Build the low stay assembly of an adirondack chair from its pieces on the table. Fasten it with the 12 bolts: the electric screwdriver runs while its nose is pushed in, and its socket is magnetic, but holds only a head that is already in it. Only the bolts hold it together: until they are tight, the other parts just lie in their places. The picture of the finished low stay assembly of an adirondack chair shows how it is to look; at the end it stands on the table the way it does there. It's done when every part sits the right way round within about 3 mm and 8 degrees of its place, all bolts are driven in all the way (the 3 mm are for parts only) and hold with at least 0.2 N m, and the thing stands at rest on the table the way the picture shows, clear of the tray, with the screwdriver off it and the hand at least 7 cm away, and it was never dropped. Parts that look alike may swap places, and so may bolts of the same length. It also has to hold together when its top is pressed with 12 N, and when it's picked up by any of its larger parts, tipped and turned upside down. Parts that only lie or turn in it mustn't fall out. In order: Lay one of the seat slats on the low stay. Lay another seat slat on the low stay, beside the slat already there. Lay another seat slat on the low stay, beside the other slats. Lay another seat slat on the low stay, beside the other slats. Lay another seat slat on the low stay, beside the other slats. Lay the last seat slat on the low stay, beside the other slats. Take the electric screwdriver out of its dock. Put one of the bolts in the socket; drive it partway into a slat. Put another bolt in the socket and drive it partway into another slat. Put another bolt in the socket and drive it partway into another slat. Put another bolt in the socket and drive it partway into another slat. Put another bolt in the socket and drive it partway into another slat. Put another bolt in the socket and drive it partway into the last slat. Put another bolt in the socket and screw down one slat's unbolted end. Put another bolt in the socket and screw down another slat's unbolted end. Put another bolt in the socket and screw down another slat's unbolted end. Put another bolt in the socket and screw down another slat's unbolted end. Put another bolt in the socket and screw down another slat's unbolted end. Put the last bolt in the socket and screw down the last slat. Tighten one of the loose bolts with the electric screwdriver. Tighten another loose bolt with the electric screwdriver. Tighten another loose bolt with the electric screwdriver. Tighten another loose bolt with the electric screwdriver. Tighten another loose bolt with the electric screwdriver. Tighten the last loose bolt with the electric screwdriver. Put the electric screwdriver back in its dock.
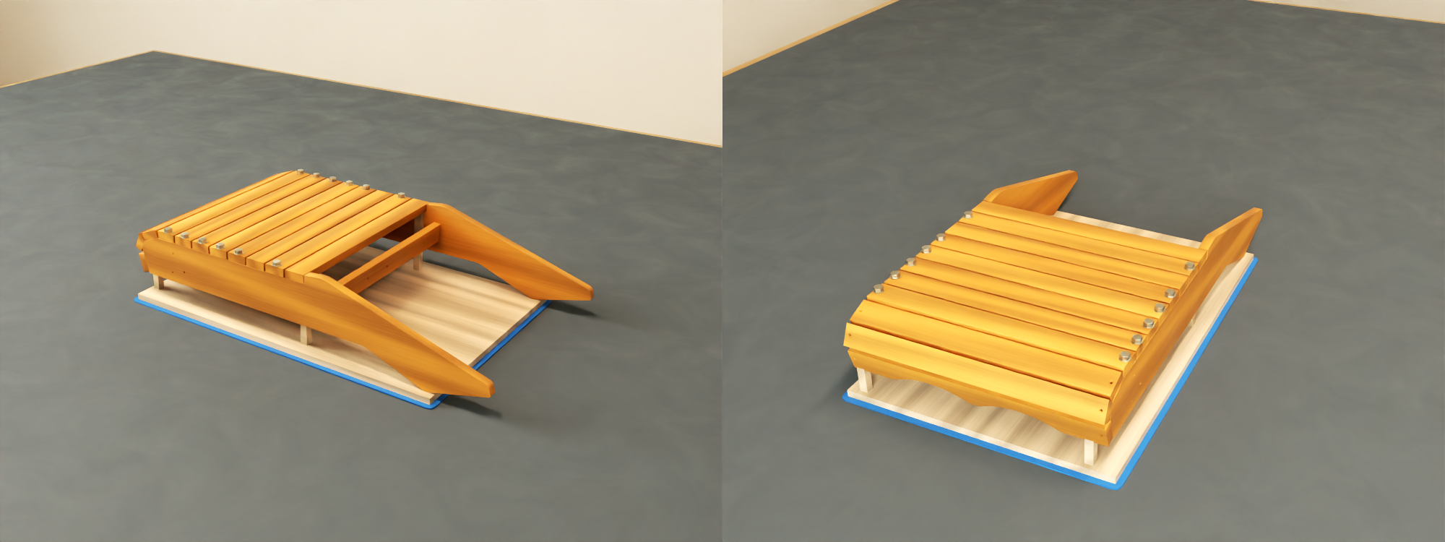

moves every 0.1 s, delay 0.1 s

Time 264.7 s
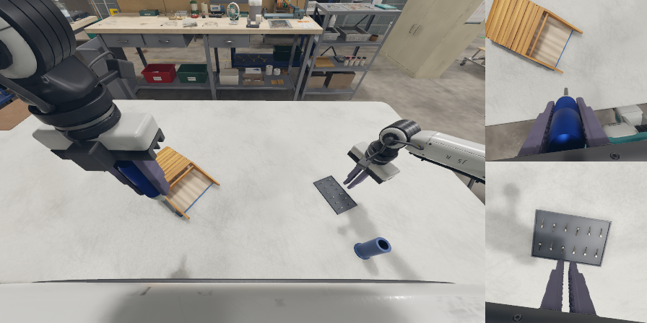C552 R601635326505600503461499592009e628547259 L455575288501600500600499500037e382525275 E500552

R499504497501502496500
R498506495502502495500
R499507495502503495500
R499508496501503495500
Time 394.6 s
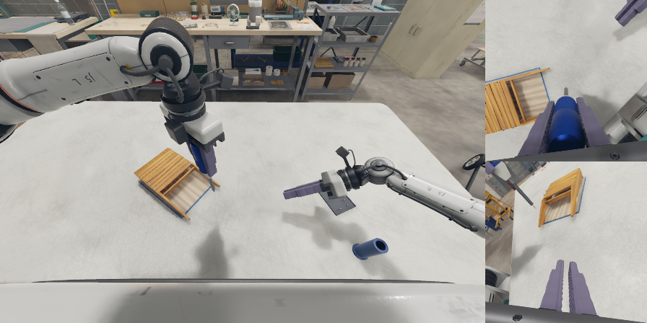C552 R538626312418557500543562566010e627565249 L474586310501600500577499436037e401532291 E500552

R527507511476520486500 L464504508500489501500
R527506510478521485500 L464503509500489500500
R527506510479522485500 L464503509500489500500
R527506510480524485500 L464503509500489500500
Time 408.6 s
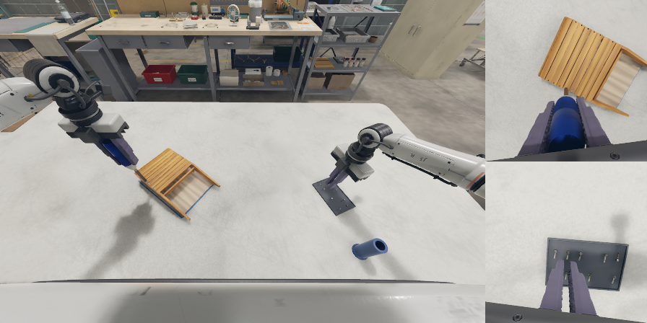C552 R589644333494600498532500405010e621556267 L407604329500600500600500500037e373544262 E500552

L499499499
hold
L500500500
hold
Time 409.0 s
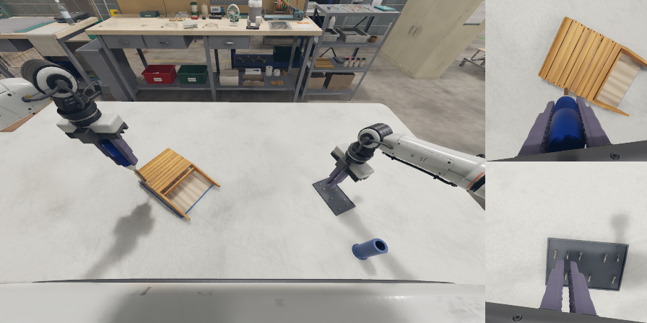C552 R589644333494600498532499405010e621556267 L406604329501600500600499500037e372544261 E500552

hold
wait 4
Le502513500
hold
hold
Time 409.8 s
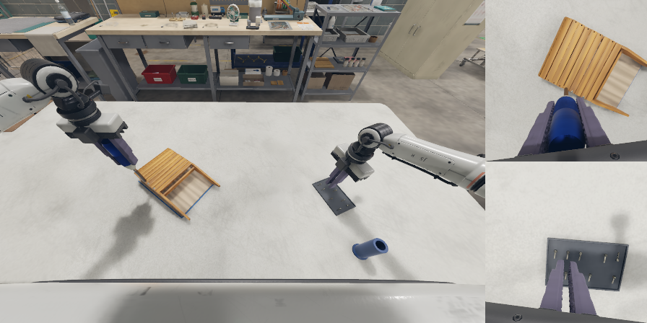C552 R589644332494600497532499405010e621556267 L406603329501600500600499500037e373546262 E500552

hold
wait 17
L500500500
L500502499
L500503499
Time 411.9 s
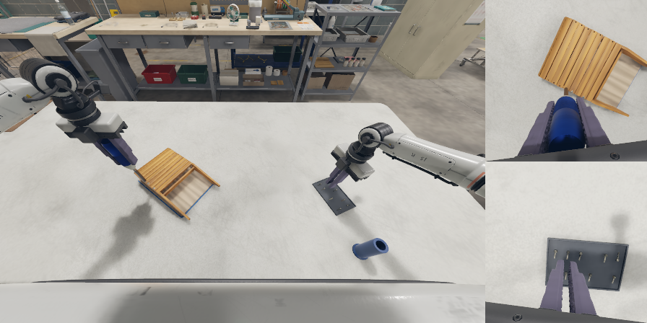C552 R589643333494600498532500405010e621556267 L406603329501600500600499500037e373547261 E500552

L500504499
L500504500
L500504500
hold
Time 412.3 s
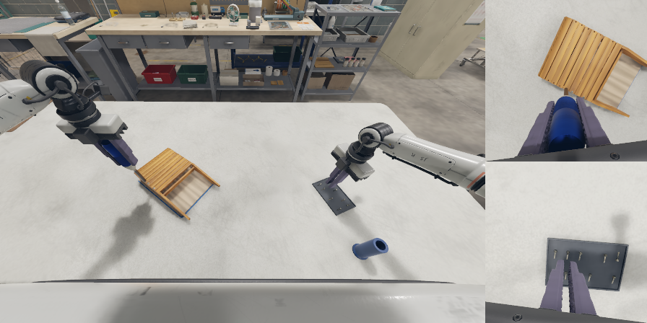C552 R589643333494600498532500405010e621556267 L406604329501600501600499500037e373547261 E500552

hold
hold
hold
hold
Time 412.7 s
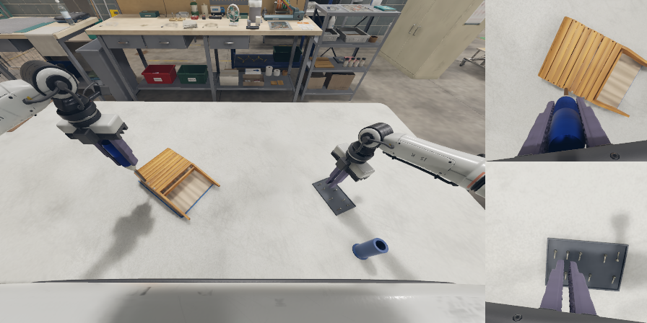C552 R589643333494600498532500405010e621556267 L406604329501600501600499500037e373547261 E500552

hold
hold
Le501505500
hold
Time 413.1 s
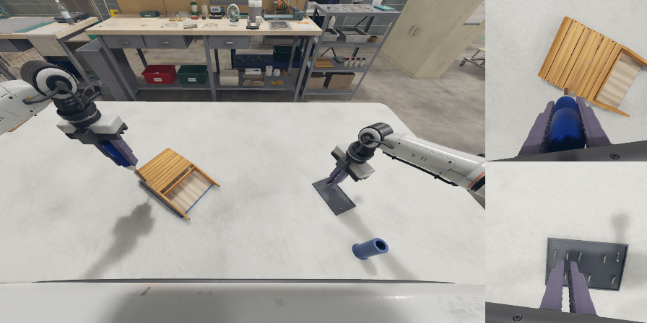C552 R589643333494600498532500405010e621556267 L406604329501600501600499500037e373547261 E500552

hold
hold
hold
hold
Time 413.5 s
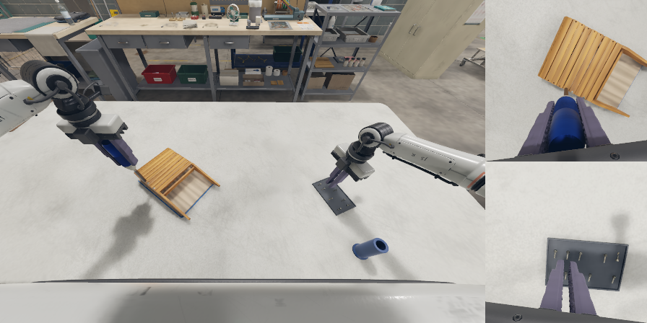C552 R589643333494600498532500405010e621556267 L406604329501600501600499500037e373548261 E500552

hold
hold
hold
hold
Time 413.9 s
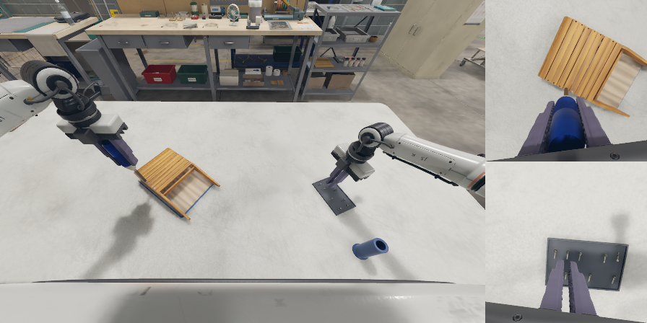C552 R589643333494600498532500405010e621556267 L406604329501600501600499500037e373548261 E500552

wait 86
R501502500
R503505501
R503507501
R502507500
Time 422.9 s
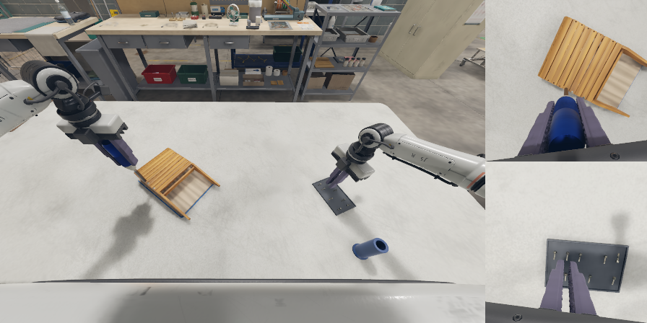C552 R590644333494600498532500405010e621556267 L406604329501600501600499500037e373548261 E500552

R501507500500501499500
R501507500
R501506500500500500500
R500505500
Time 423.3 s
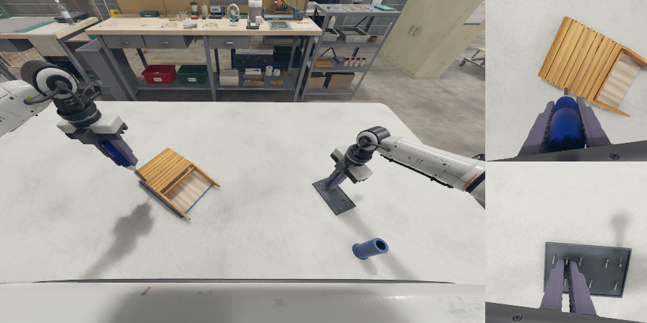C552 R591647333495600498532499405010e620557267 L406604329501600501600499500037e373548261 E500552

R499504501
hold
hold
R500502500
